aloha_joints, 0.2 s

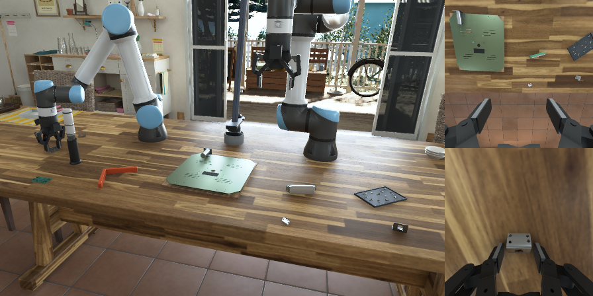R joints -65 14 129 145 92 40, 363 -774 789, -1 -5 -100, -96 27 0, 49. L joints 6 -4 87 83 90 6, 506 241 1153, 0 0 -100, 0 100 0, 85. Camera 1522 347 1338, -90 -24 -37, -26 96 1
[0.100, -0.063, 1.515, 1.452, 1.571, 0.100, 1.00, -1.136, 0.239, 2.249, 2.528, 1.598, 0.706, 0.58]

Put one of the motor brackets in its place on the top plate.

[0.100, -0.062, 1.515, 1.452, 1.571, 0.100, 1.00, -1.136, 0.239, 2.249, 2.528, 1.598, 0.706, 0.31]
